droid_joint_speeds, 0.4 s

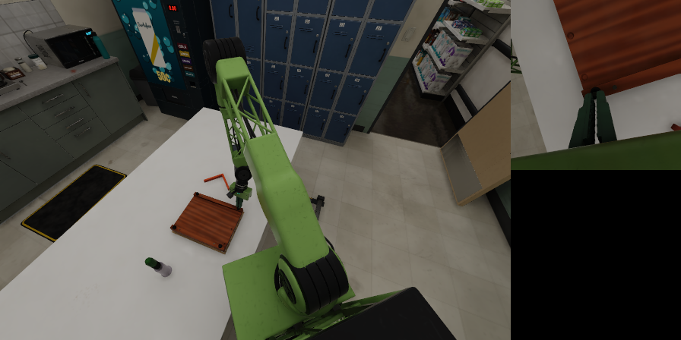R joints -4 60 139 -75 -15 -58, 509 94 56, -27 24 -93, 70 71 -2, 6. Torso joints 807. Base. Head -19 50. Camera 13 169 964, 61 -21 -77, -33 -94 0

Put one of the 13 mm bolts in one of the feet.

[0.00, 0.00, 0.00, 0.00, 0.00, 0.00, 0.80, 0.000, 0.000, 0.000, 0.000, 0.00, 0.00]
